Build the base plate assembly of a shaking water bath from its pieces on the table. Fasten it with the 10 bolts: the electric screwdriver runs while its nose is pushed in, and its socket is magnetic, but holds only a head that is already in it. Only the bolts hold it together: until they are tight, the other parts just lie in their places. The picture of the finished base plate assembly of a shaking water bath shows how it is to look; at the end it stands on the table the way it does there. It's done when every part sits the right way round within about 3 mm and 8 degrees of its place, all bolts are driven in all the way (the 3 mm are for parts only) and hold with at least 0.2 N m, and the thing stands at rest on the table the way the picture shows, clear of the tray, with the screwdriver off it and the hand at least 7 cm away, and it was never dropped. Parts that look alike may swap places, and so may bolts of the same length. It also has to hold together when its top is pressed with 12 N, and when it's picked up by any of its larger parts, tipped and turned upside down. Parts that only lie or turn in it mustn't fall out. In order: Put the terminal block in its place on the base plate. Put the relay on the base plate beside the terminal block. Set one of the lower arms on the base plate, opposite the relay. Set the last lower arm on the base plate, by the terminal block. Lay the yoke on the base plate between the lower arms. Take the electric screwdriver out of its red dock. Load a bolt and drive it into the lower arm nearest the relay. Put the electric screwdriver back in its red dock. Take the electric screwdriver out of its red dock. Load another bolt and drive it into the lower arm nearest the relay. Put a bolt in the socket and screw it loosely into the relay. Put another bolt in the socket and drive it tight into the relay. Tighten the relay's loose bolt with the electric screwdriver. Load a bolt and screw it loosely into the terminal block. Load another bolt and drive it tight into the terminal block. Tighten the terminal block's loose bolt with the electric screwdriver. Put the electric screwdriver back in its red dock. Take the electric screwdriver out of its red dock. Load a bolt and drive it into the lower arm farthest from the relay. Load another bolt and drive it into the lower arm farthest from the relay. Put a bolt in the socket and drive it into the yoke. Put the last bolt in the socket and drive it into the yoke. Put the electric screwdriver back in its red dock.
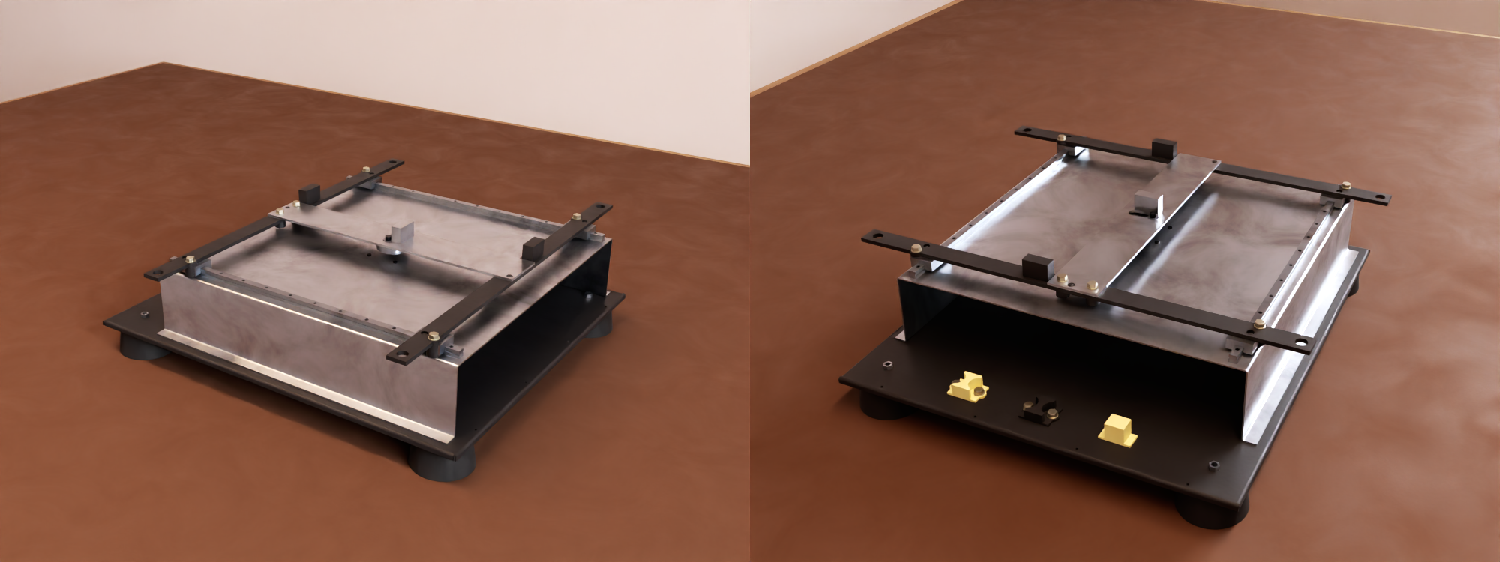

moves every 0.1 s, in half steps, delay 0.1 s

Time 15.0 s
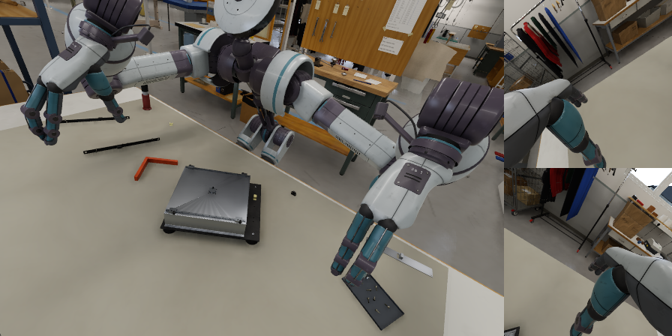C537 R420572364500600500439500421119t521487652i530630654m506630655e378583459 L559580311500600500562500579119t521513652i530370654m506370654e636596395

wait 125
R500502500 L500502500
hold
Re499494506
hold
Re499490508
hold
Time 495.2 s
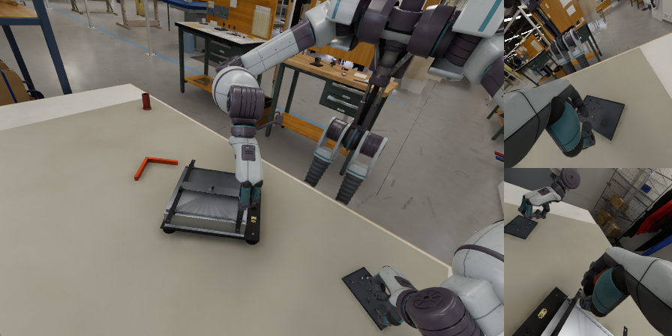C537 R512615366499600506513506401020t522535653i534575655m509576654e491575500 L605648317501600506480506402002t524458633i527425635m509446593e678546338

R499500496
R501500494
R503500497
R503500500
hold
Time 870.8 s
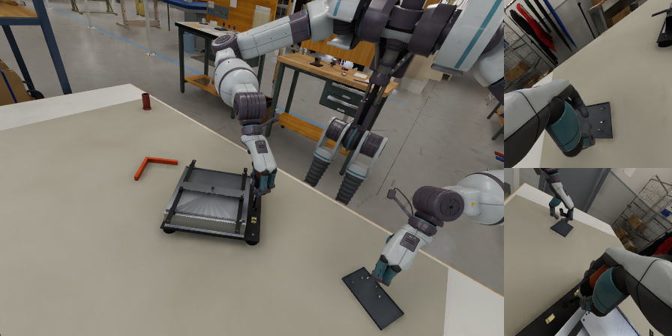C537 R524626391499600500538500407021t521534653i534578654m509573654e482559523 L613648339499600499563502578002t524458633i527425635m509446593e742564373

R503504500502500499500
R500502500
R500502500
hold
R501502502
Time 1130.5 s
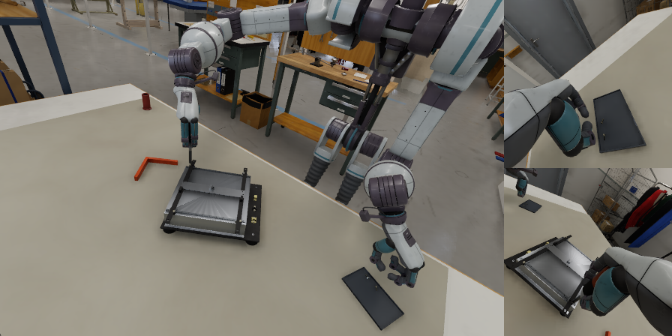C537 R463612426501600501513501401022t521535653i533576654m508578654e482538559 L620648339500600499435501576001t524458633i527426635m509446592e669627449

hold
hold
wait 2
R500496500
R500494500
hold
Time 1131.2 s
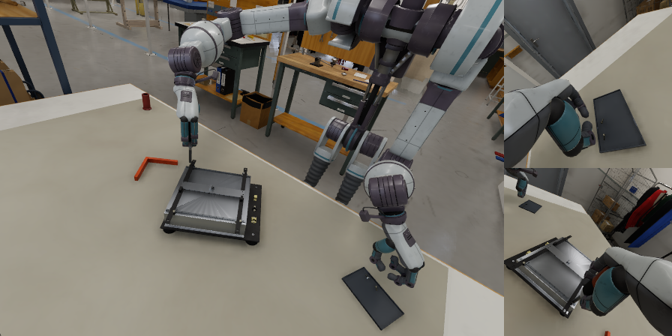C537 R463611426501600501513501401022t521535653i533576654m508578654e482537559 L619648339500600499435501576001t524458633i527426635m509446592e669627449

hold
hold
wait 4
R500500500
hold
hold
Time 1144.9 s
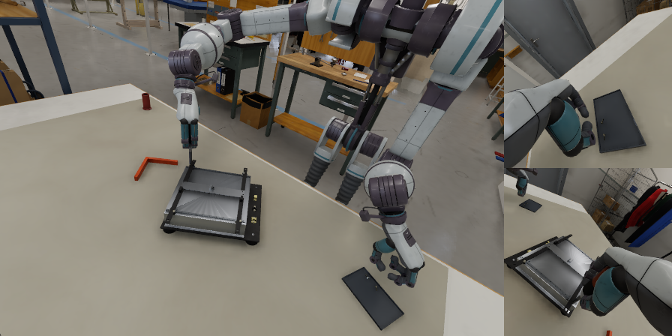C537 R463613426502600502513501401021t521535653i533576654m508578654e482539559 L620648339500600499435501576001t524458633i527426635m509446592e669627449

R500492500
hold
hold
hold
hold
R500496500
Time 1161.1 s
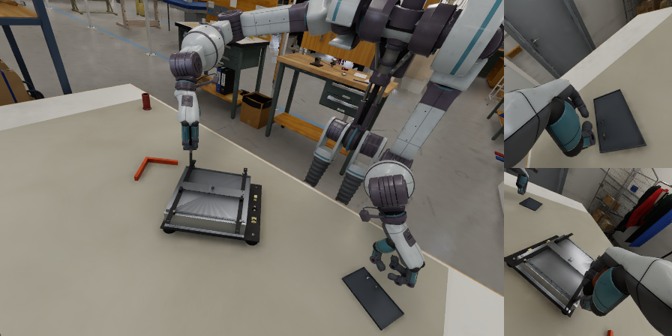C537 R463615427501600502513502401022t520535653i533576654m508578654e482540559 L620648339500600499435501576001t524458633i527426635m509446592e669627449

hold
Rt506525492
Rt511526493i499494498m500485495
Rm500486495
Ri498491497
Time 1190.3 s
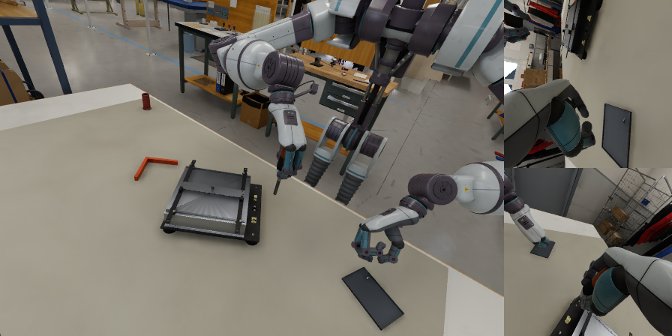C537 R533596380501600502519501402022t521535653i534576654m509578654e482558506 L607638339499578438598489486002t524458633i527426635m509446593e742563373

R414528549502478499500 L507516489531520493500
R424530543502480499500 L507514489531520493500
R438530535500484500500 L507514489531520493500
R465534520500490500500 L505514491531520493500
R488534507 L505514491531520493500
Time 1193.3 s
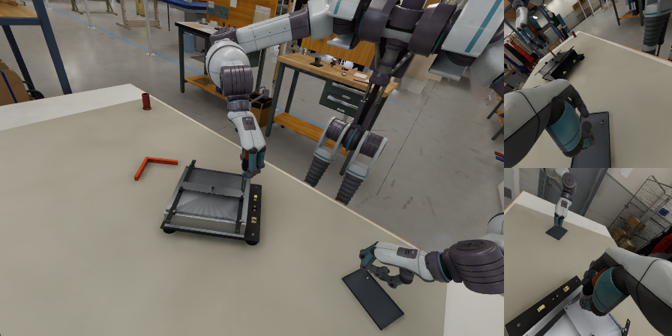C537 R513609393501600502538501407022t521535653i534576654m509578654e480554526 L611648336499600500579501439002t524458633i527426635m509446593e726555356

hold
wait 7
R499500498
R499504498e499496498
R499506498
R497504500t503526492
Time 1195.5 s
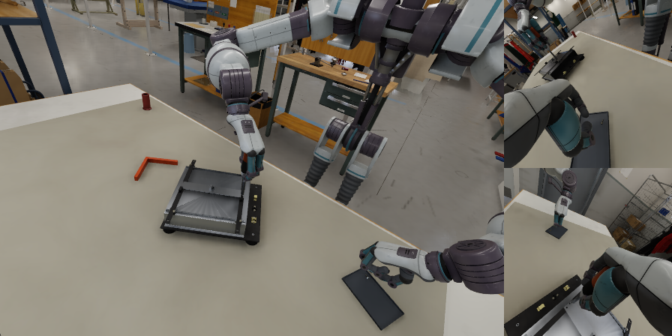C537 R512611392501600502538502407022t522535653i534576654m509578654e480554526 L611648336499600500579501439002t524458633i527426635m509446593e726555356

hold
hold
hold
R500494500
R500492500
hold
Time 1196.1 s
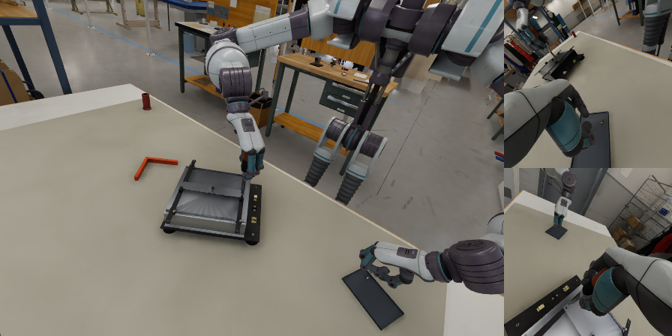C537 R512610392501600502538501407022t522535653i534576654m509578654e480554526 L611648336499600500579501439002t524458633i527426635m509446593e726555356

R500498500
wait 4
Rm499487495
hold
R500500500
hold
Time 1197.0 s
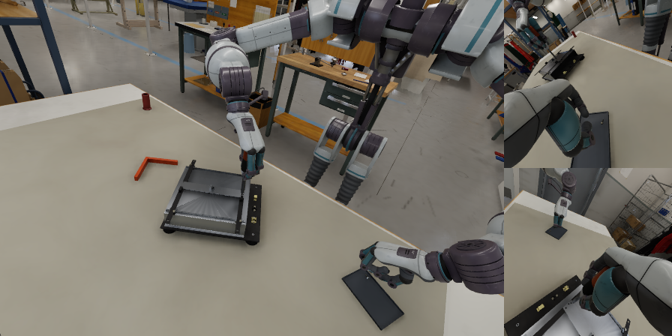C537 R512610392501600502538501407022t522535653i534576654m509578654e480553526 L611648336499600500579501439002t524458633i527426635m509446593e726555356

hold
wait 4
R500500500t501526492
hold
hold
hold
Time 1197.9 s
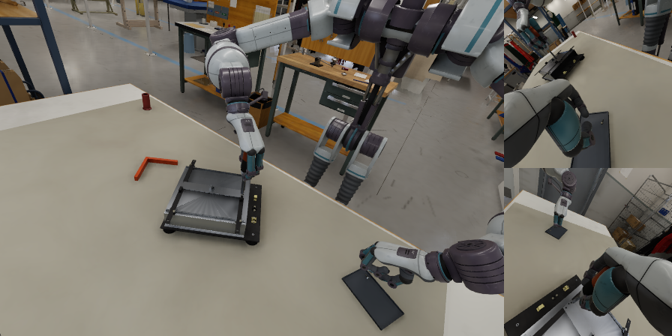C537 R512610392501600502538501407022t522535653i534576654m509578654e480554526 L611648336499600500579501439002t524458633i527426635m509446593e726555356

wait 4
R500500500
hold
R503500500
hold
R500498500
hold
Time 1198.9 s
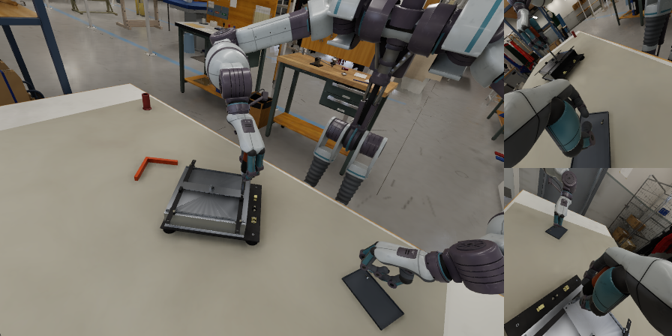C537 R512611392501600502538501407022t522535653i534576654m509578654e480554526 L611648336499600500579501439002t524458633i527426635m509446593e726555356

hold
hold
R500500500
hold
R501500502
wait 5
R500500500
hold
hold
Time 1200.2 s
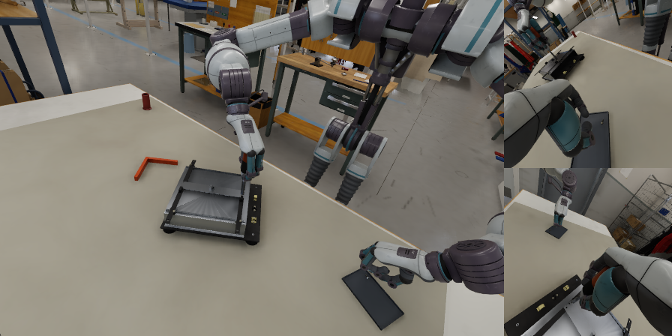C537 R512611392501600502538501407022t522535653i534576654m509578654e480554526 L611648336499600500579501439002t524458633i527426635m509446593e726555356

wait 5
R499500498500500497500
R500500497
R503500497
R504500499
R503500503
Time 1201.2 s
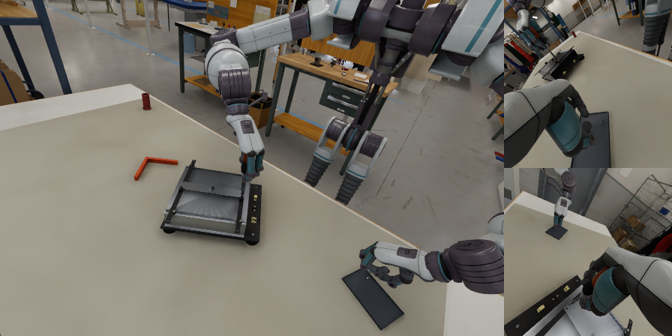C537 R513611392502600502538501407022t521535653i534576654m508578654e480554525 L611648336499600500579501439002t524458633i527426635m509446593e726555356

R502500506
R499500506
R495500504
R496500501
R496500498
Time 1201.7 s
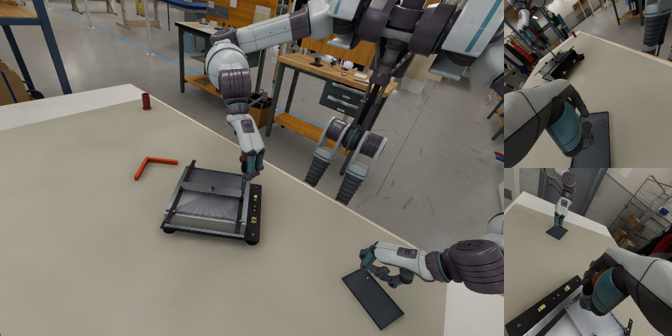C537 R512611393502600502538501407022t521535653i534576654m508578654e480554526 L611648336499600500579501439002t524458633i527426635m509446593e726555356

R498498494
R501496494
R505496496
R507496499
R507498502
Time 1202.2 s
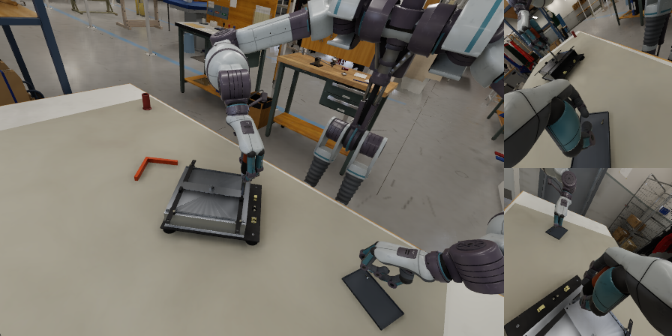C537 R513612392502600502538501407022t521535653i534576654m508578654e480554525 L611648336499600500579501439002t524458633i527426635m509446593e726555356

R504498505
R499498506
R495498504
R493498501
hold
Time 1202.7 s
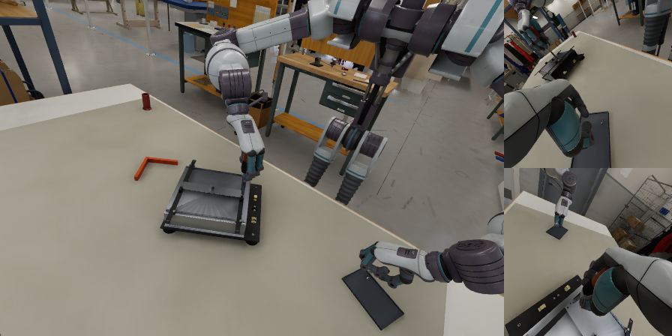C537 R512612393502600502538501407022t521535653i534576654m508578654e480554526 L611648336499600500579501439002t524458633i527426635m509446593e726555356

R500498497
R503498497
hold
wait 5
R500500500
hold
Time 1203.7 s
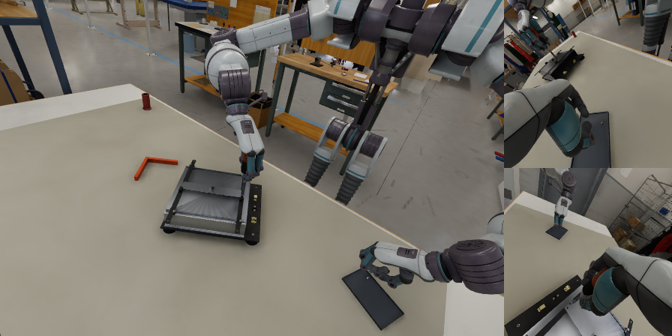C537 R512612392502600502538501407022t521535653i534576654m508578654e480554526 L611648336499600500579501439002t524458633i527426635m509446593e726555356

R502502499
hold
R500500500
hold
hold
hold
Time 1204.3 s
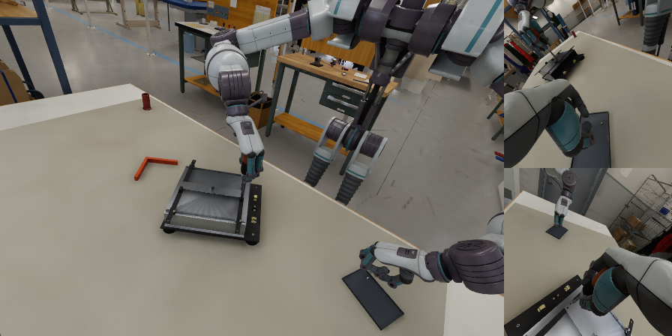C537 R512612392502600502538501407022t521535653i534576654m508578654e480555526 L611648336499600500579501439002t524458633i527426635m509446593e726555356

hold
hold
R500500500
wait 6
R500500500
hold
R501500502
hold
hold
hold
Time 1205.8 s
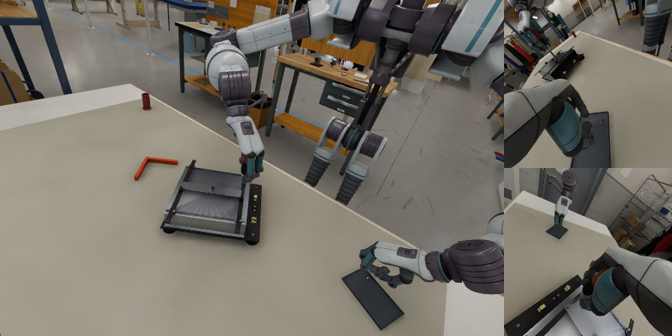C537 R513613392502600502538501407022t521535653i534576654m508578654e480555526 L611648336499600500579501439002t524458633i527426635m509446593e726555356

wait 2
R501500502
R501500504
R504500502
R505500496
R502500493
R495500494500500500500
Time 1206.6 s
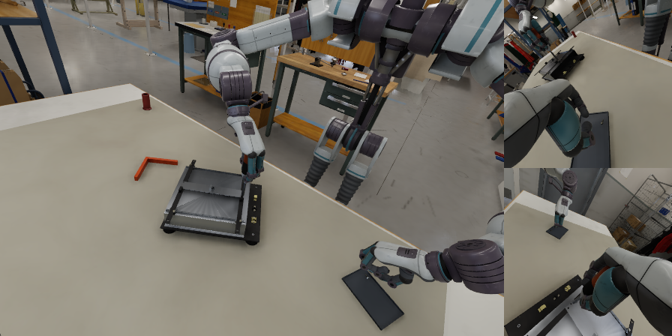C537 R513613392502600502538501407022t521535653i534576654m508578654e481555526 L611648336499600500579501439002t524458633i527426635m509446593e726555356

R493500498
R494500505
R498500507
R504500505
R506500501
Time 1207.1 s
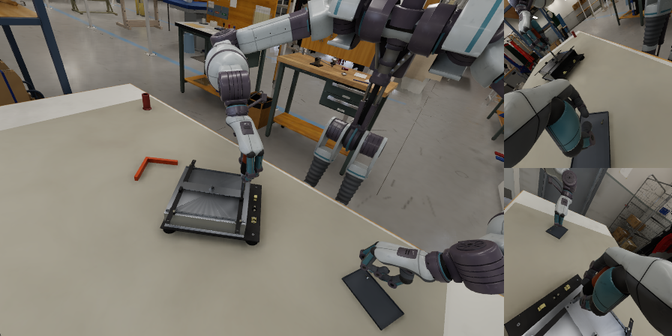C537 R512613393502600502538501407022t521535653i534576654m508578654e480555526 L611648336499600500579501439002t524458633i527426635m509446593e726555356

R505500496
R501500494
R496500495
R494500499
R495500504
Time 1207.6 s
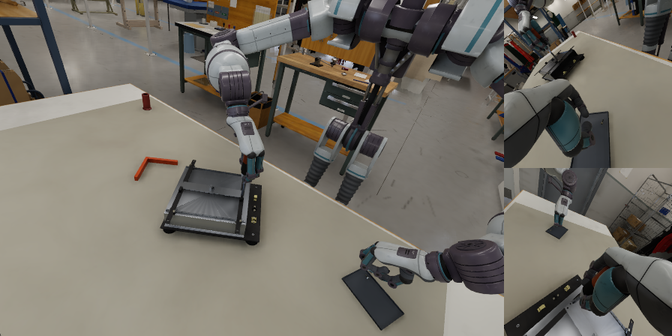C537 R512613392502600502538501407022t521535653i534576654m508578654e481555526 L611648336499600500579501439002t524458633i527426635m509446593e726555356

R498500504
R503502503
R504502499
R503502497
R502502496
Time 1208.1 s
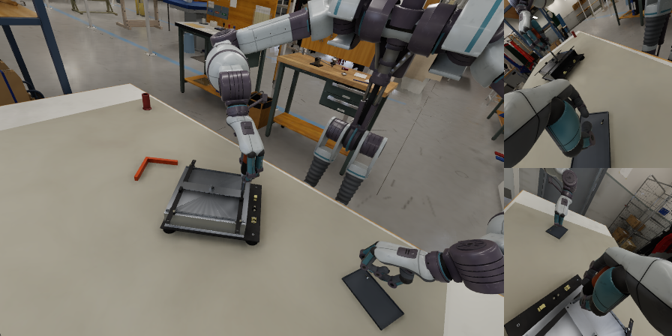C537 R513613393502600502538501407022t521535653i534576654m508578654e481555526 L611648336499600500579501439002t524458633i527426635m509446593e726555356

R497500497
R496500498
R496500501
R498502501
hold
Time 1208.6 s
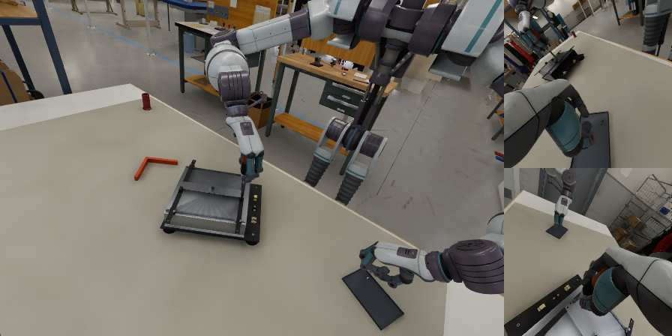C537 R512613392502600502538501407022t521535653i534576654m508578654e481555526 L611648336499600500579501439002t524458633i527426635m509446593e726555356

R500500500
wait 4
R500502500
hold
R503502500
R503504500
hold
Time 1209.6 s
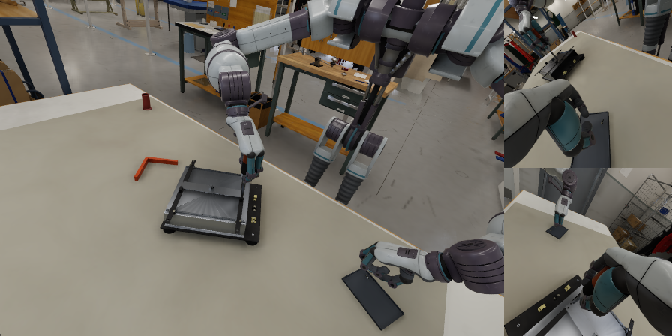C537 R513613392502600502538501407021t521535653i534576654m508578654e481555526 L611648336499600500579501439002t524458633i527426635m509446593e726555356

R500506500
hold
R500506500
R500506500
R500508500
hold
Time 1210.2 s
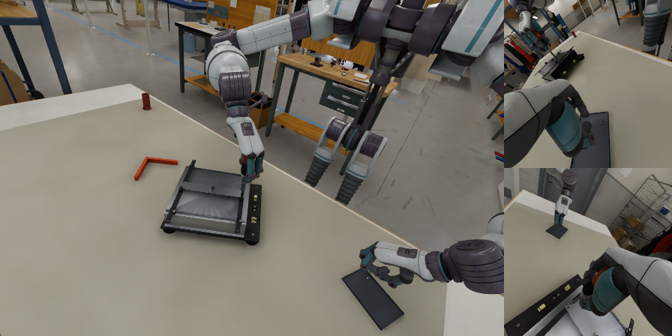C537 R513613392502600502538501407021t521535653i534576654m508578654e481555526 L611648336499600500579501439002t524458633i527426635m509446593e726555356

hold
hold
hold
R500506500
R500508500
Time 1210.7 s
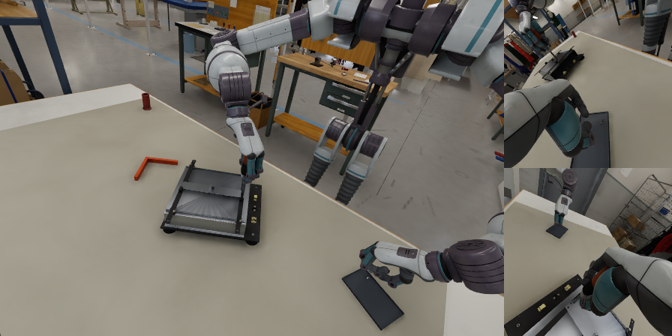C537 R513614392502600502538501407021t521535653i534576654m508578654e481555526 L611648336499600500579501439002t524458633i527426635m509446593e726555356

hold
hold
hold
hold
hold
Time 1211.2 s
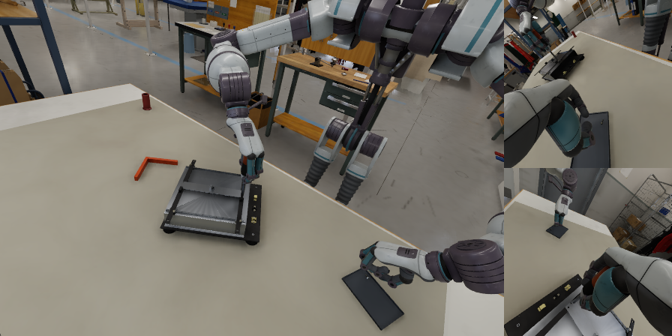C537 R513614392502600502538501407021t521535653i534576654m508578654e481556526 L611648336499600500579501439002t524458633i527426635m509446593e726555356

hold
R500508500
hold
hold
hold
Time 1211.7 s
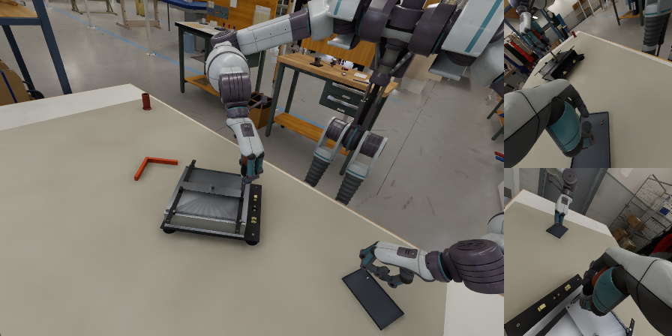C537 R513614392502600502538501407021t521535653i534576654m508578654e481556526 L611648336499600500579501439002t524458633i527426635m509446593e726555356

hold
hold
hold
hold
R501506502
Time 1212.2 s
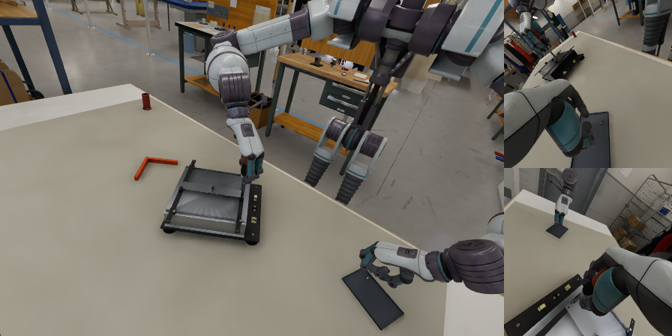C537 R513614392502600502538501407021t521535653i534576654m508578654e481556526 L611648336499600500579501439002t524458633i527426635m509446593e726555356

hold
R500508500
hold
hold
hold
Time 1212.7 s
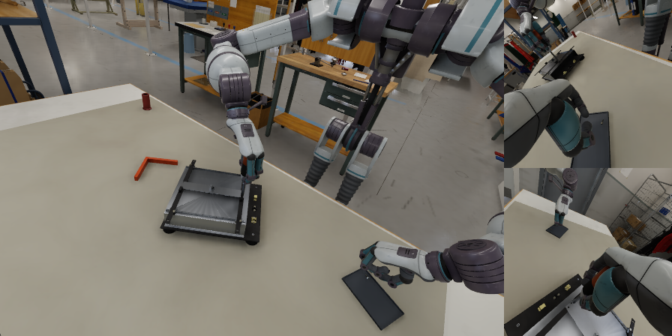C537 R513614392501600502538501407021t521535653i534576654m508578654e481556526 L611648336499600500579501439002t524458633i527426635m509446593e726555356

R500508500
hold
hold
hold
Rt509526492i498493498m499484494
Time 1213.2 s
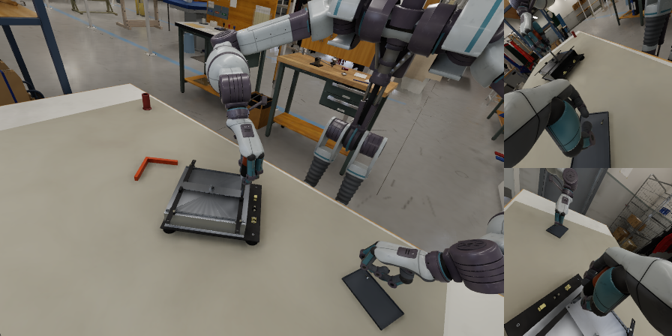C537 R513615392502600502538501408021t516535653i534574653m509580654e481556526 L611648336499600500579501439002t524458633i527426635m509446593e726555356

Rt512526492
Rm500486494
Rt504526492i497491497
hold
R501508502t502526492
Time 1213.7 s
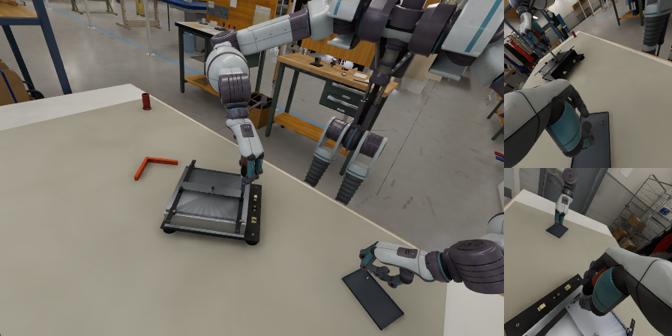C537 R512615392502600502538501408022t522535653i534576654m509578654e481556526 L611648336499600500579501439002t524458633i527426635m509446593e726555356

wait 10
Rt502526492
hold
hold
hold
hold
hold
Rt501526492
hold
hold
hold
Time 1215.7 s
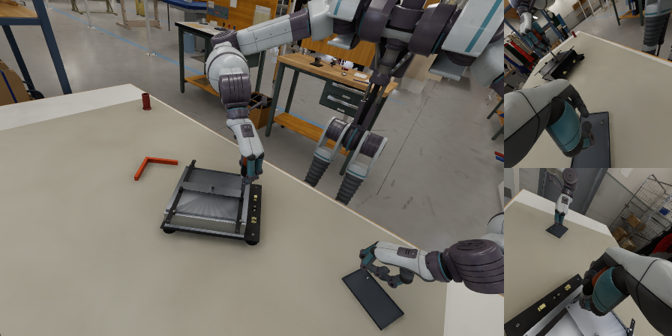C537 R513615392501600502538501407022t522535653i533577654m509578654e481556526 L611648336499600500579501439002t524458633i527426635m509446593e726555356

hold
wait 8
Rm499487495
hold
Ri499490497
hold
